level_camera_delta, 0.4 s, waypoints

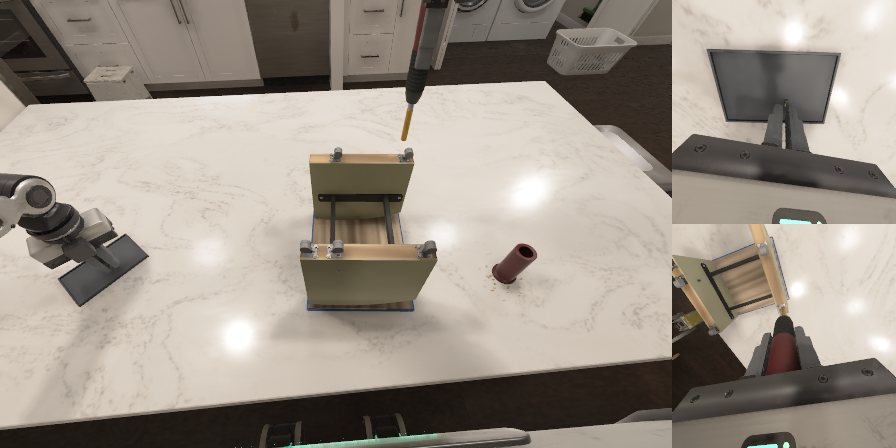R 124 177 442, 0 100 0, 7 0 100, 30. L -473 520 290, 0 100 0, 76 0 65, 6. Base. Head -4 53. Camera 1307, 0 80 60, 100 0 0

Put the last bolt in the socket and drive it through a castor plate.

R500499500500500500490 L501513499500497500502 B500500500 E500500
